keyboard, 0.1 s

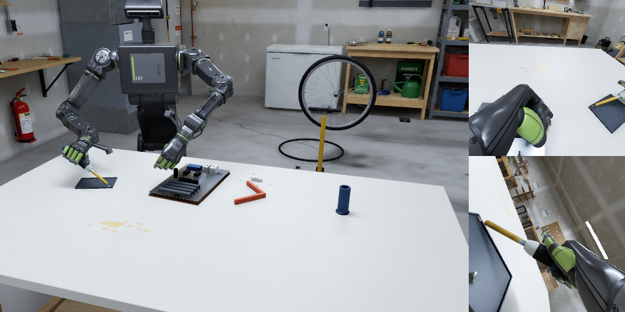R -646 636 1494, -37 63 -69, 35 -59 -73, 0, tips 65 96 78, 21 30 70, 5 29 61, -11 28 55, -27 37 70. L -303 618 1490, -62 77 15, 11 -10 99, 0, tips 21 -44 80, 17 -47 124, 6 -44 74, -10 -40 66, -22 -38 60. Base. Camera 1476, 0 36 93, 100 0 0

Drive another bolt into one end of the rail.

R> a3 f7 w3 e1 l3
